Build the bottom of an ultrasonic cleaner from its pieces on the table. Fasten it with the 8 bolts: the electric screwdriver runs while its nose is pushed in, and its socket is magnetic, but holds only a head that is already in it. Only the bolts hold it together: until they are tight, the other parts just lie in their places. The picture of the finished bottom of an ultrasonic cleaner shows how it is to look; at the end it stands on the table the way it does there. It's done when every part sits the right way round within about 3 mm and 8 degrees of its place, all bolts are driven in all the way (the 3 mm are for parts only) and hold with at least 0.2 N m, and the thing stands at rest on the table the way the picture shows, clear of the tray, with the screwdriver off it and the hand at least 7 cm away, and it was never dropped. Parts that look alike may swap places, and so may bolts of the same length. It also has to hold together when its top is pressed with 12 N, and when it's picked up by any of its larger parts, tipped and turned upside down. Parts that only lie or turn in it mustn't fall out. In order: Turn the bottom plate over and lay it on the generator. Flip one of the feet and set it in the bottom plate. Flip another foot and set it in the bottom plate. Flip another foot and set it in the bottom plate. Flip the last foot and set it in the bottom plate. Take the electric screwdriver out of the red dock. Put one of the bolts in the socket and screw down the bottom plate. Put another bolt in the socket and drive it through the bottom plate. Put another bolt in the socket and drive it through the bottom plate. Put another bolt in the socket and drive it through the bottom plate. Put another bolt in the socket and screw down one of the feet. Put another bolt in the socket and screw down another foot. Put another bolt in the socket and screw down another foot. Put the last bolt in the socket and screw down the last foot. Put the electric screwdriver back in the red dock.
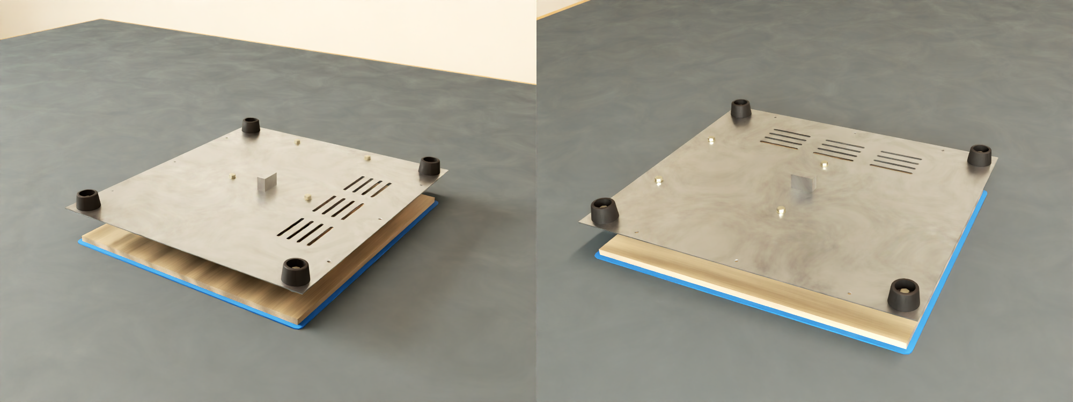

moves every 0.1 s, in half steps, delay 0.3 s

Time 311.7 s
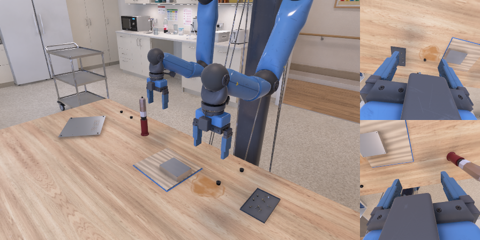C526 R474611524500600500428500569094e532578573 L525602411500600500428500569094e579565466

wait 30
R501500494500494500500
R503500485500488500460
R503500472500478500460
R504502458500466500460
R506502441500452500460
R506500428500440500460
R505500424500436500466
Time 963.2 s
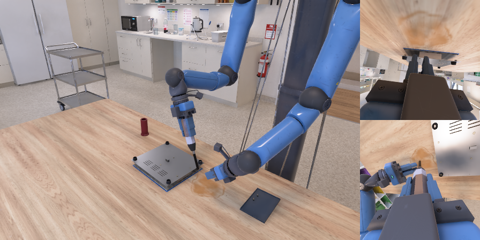C526 R508617459523593472442536573033e553575526 L530656449455568557418493443014e617574447

R459492469514500514500 L485488504473544543500
R460494470514500514500 L484488505471546544500
R460496470516500513500 L481486505470548545500
R463498474514500511500 L481486505470546548500
R472502479510500510500 L481486505470546548500
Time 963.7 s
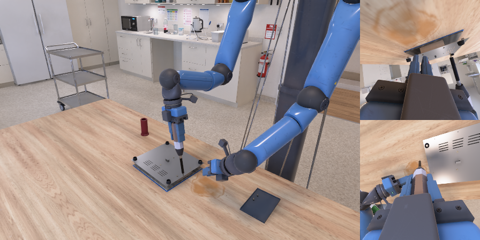C526 R497617450511599487438517577033e545569514 L526654450452565559413454481009e615574446

R482504484508500509500 L481486505468544547500
R487504490505500506500 L483488504470542545500
R492502494503500503500 L485488504470540545500
R496502498 L483486504468542547500
R500500500 L483486504468542547500
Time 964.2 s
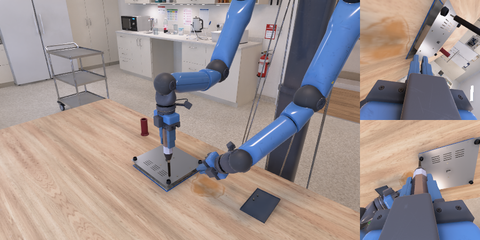C526 R489618444501600498437502578033e540564506 L521650451451562561441424528009e611572445

R500498500 L483484504470542548500
L484486505468542549500
L484488505467540551500
L485488504467540551500
L485488504467540551500
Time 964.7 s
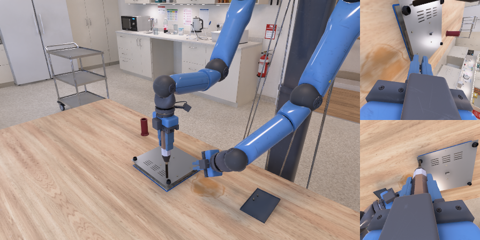C526 R488619443500600499437501578033e540563505 L515646452449557564502426567009e607570444

L483486504467538551500
L483486504468534547500
L485488504471532544500
L488488505475528539500
L490490503478522531500
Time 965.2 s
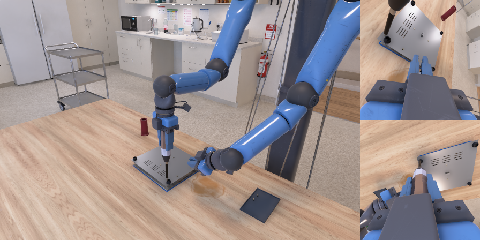C526 R488619443500600499437501578033e540563505 L511643453447553566557464574009e603569442

L494492502485516523500
L496496501490508513500
hold
hold
L503498500500500500500
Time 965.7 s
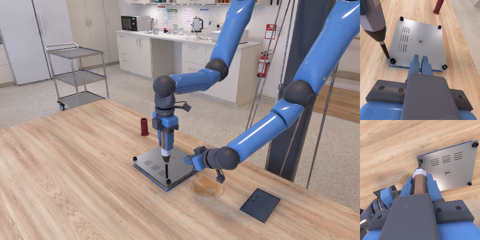C526 R488619443500600499437501578033e540563505 L508641454446550568577497564009e601567442

hold
hold
hold
hold
hold
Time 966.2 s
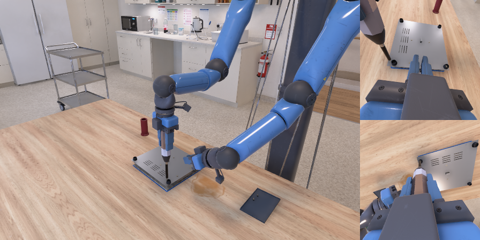C526 R488619443500600499437501578033e540563505 L508640454446550567578500563009e601568442

hold
hold
hold
hold
hold
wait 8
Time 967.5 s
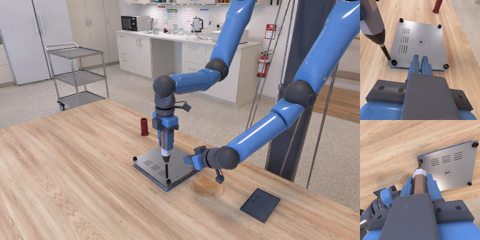C526 R488619443500600499437501578033e540563505 L508640454445550567578500563009e601568442

hold
hold
hold
hold
hold
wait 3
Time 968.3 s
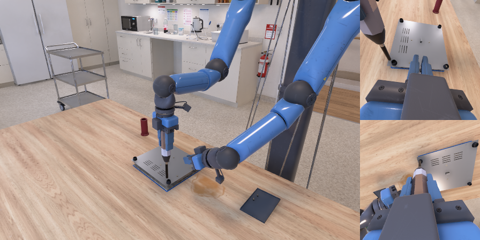C526 R488619443500600499437501578033e540563505 L508640454445550567578500563009e601568442

hold
hold
hold
hold
hold
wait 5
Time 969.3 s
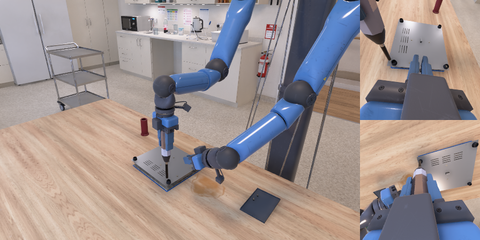C526 R488619443500600499437501578033e540563505 L508640454445550567578500563009e601568442

hold
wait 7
R504498505
R508500506
R509500508
R508500506
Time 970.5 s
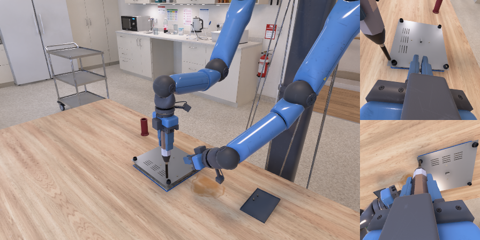C526 R488619443500600499437501578033e540563505 L508641454445550567578500563009e601568442

R504504505
R501506502
R500506500 L500500500
R500504500
R500504500
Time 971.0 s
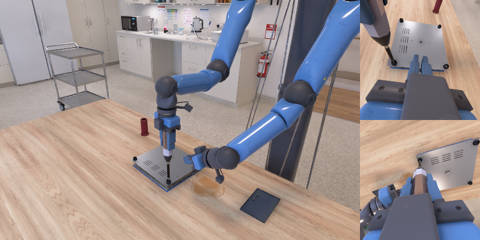C526 R490621445500600499437501578033e541564506 L508640454445550567578500563009e601568442

R501504502
R501502502
R501500502
hold
hold
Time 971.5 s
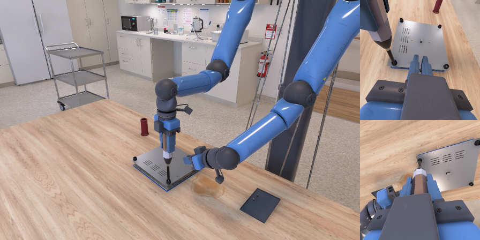C526 R489623445500600499437501578033e541564506 L508641454445550567578500563009e601567442

hold
hold
hold
hold
hold
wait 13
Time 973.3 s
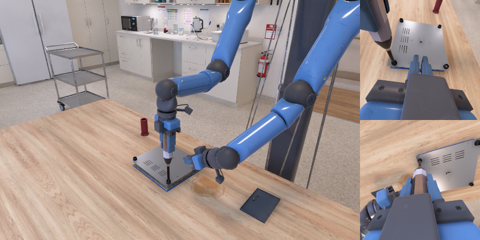C526 R489623445500600499437501578033e541564507 L508641454445550567578500563009e601567442

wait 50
R500496500
R500494500
R500492503
R500494503
R501498502
hold
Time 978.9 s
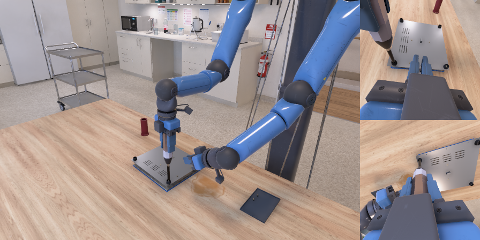C526 R489623445500600499437501578033e541564507 L507641454445550567578500563009e601568442

R501498502
R501500502
hold
R500500500
hold
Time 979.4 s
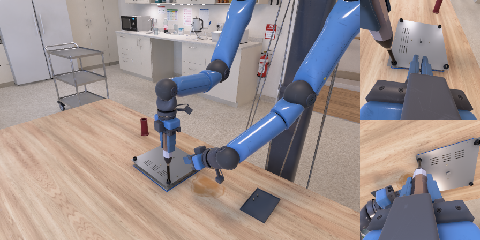C526 R489623445500600499437501578033e541565507 L508641454445550567578500563009e601568442

R500502500
hold
hold
hold
hold
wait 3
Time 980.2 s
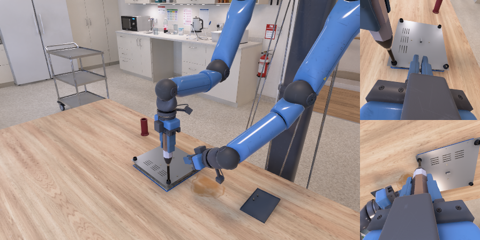C526 R489623445500600499437501578033e541564507 L508641454445550567578500563009e601567442

hold
hold
hold
hold
hold
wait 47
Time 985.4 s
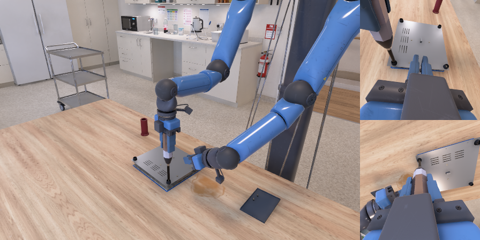C526 R489623445500600499437501578033e541564507 L508641454445550567578500563009e601567442

hold
hold
hold
hold
hold
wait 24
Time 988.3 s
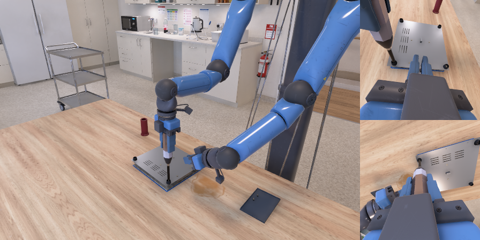C526 R489623445500600499437501578033e541564507 L508641454445550567578500563009e601567442

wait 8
R500500500
R500496500
R500494500
hold
R500494497
hold
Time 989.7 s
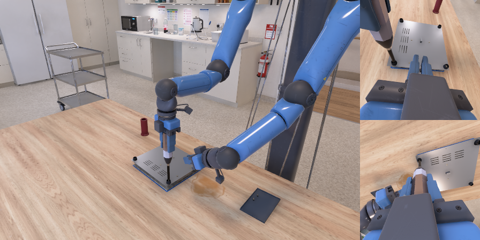C526 R489623445500600499437501578033e541565507 L508641454445550567578500563009e601568442

R502496499
hold
hold
hold
hold
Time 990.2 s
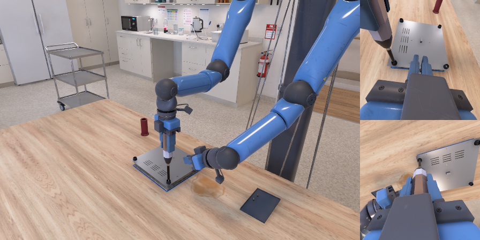C526 R489622445500600499437501578033e541564507 L508641454445550567578500563009e601568442

hold
R501496502
hold
hold
hold
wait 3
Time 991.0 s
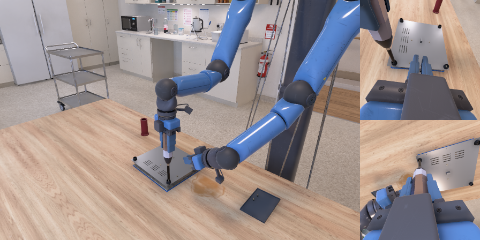C526 R489622445500600499437501578033e541564507 L508641454445550567578500563009e601568442

hold
hold
hold
hold
hold
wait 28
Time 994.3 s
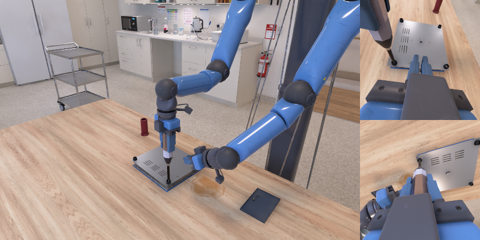C526 R489622445500600499437501578033e541564507 L508641454445550567578500563009e601567442

hold
R500496500
hold
R502498499
hold
R501498502
R500498503
R500500500
hold
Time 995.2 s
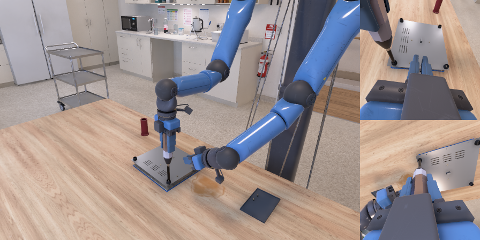C526 R489623445500600499437501578033e541564507 L508641454445550567578500563009e601568442

R500496500
R500496500
R500500500
hold
hold
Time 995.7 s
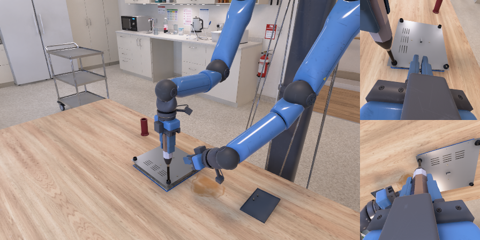C526 R489623445500600499437501578033e541564507 L508641454445550567578500563009e601567442

R501496502
hold
hold
hold
hold
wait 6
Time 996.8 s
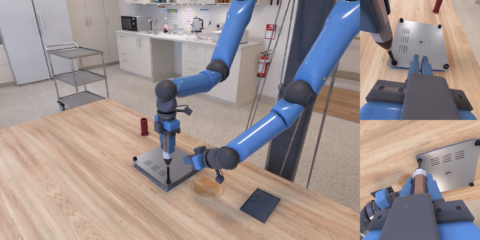C526 R489624445500600499437501578033e541564507 L508641454445550567578500563009e601567442

hold
hold
hold
hold
hold
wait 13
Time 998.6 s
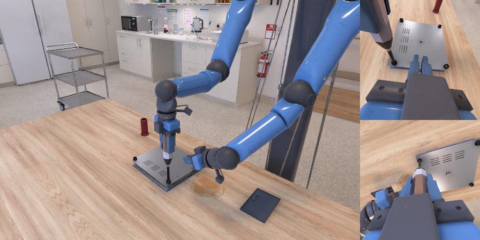C526 R489624445500600499437501578033e541564507 L508641454445550567578500563009e601567442

hold
hold
hold
hold
hold
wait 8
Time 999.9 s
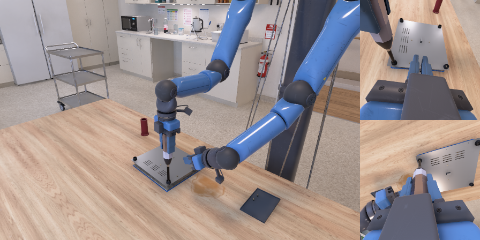C526 R489624445500600499437501578033e541564507 L508641454445550567578500563009e601567442

hold
R500496500
R499496498
hold
R497496497
R497498497
R497498497
R499498498
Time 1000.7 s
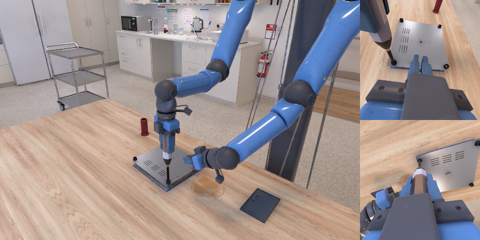C526 R489624445500600499437501578033e541564506 L508641454445550567578500563009e601567442

R499496498
R499496498
R497496500
hold
R497496500
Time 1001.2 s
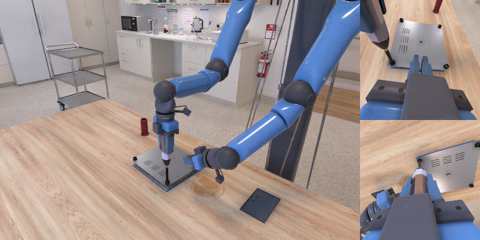C526 R488624444500600499437501578033e540563505 L508641454445550567578500563009e601568442

hold
hold
hold
hold
hold
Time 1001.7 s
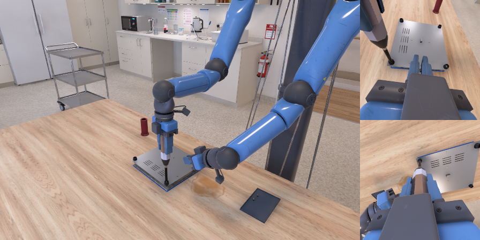C526 R487624443500600499437501578033e539563505 L508641454445550567578500563009e601567442

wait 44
R502498499
R503500497
hold
R501498502
hold
hold
hold
hold
hold
hold
hold
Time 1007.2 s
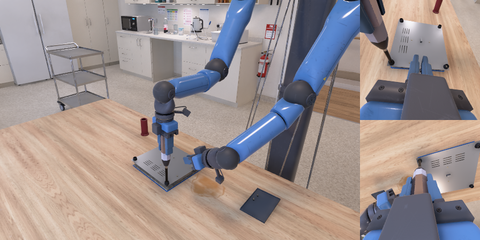C526 R488624443500600499437501578033e539563505 L508641454445550567578500563009e601567442

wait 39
R500498500
R499500498
R502502499
R502502499
R500506500
R500508500
R500508500
hold
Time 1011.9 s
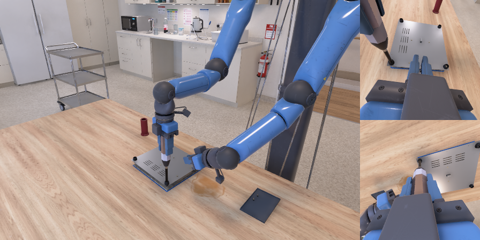C526 R488625443500600500437500578033e539562504 L508641454445550567578500563009e601567442

R503506500
R503504500
R503504500500500500500
R501506502
hold
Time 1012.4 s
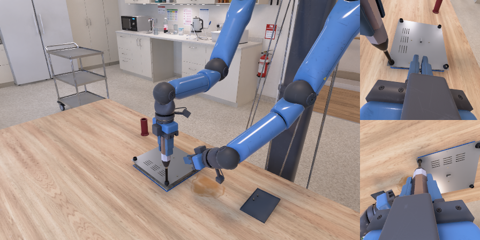C526 R488625443500600500437500578033e539563505 L508641454445550567578500563009e601567442

hold
R500506503
hold
R500506500
hold
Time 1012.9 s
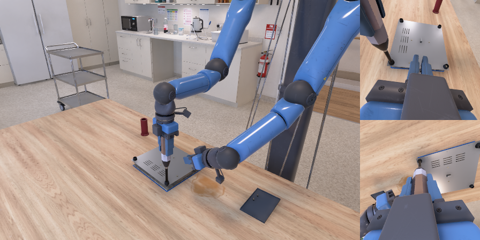C526 R488625443500600500437500578033e539563505 L508640454445550567578500563009e601567442

hold
hold
R503506500
hold
hold
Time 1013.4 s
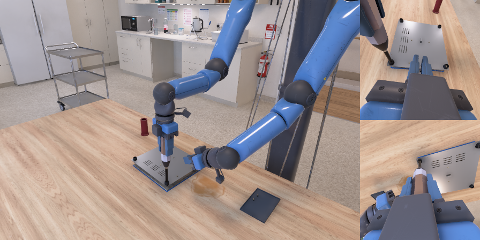C526 R488625443500600500437500578033e539562504 L508640454445550567578500563009e601567442

R501506502
hold
hold
hold
hold
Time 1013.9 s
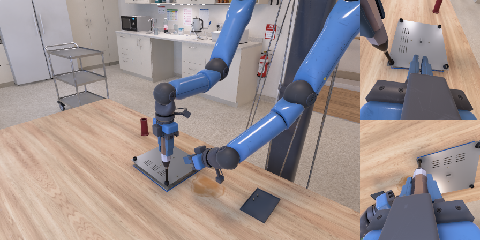C526 R488625443500600500437500578033e539563504 L508640454445550567578500563009e601567442

hold
hold
R503504503
hold
hold
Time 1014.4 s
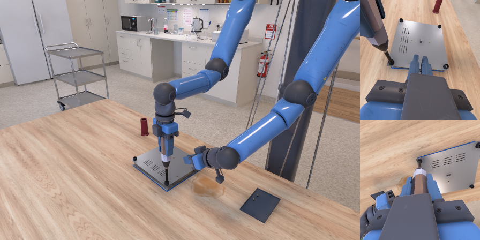C526 R488625443500600500437500578033e539563504 L508640454445550567578500563009e601567442

hold
hold
hold
hold
hold
hold
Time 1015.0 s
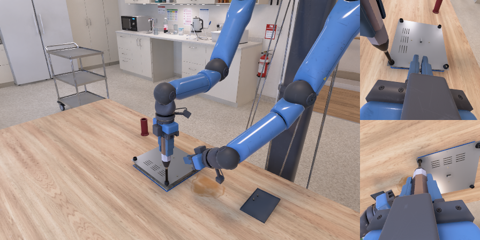C526 R488625443499600500437500578033e540563505 L508640454445550567578500563009e601567442

hold
hold
hold
hold
hold
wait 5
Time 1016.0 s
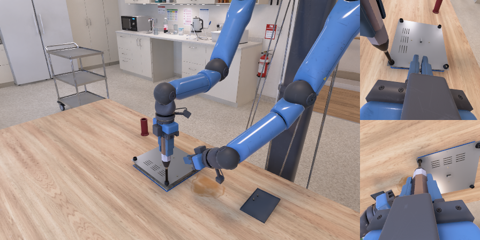C526 R488625443499600500437500578033e540563505 L508640454445550567578500563009e601567442

hold
hold
hold
hold
hold
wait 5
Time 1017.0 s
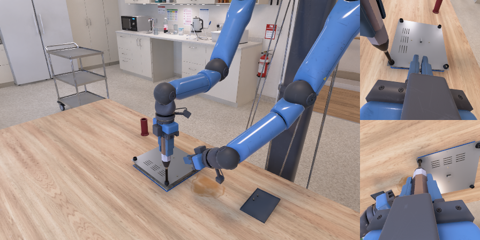C526 R488625443499600500437500578033e540563505 L508640454445550567578500563009e601567442

hold
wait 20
R501506502
hold
hold
hold
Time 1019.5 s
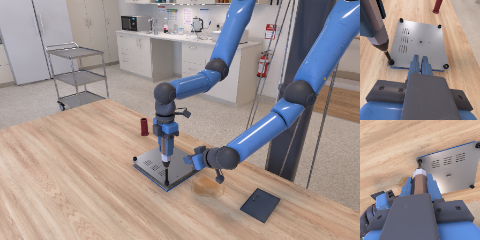C526 R488625443499600500437500578033e539563505 L508640454445550567578500563009e601567442

hold
hold
R503506503
hold
hold
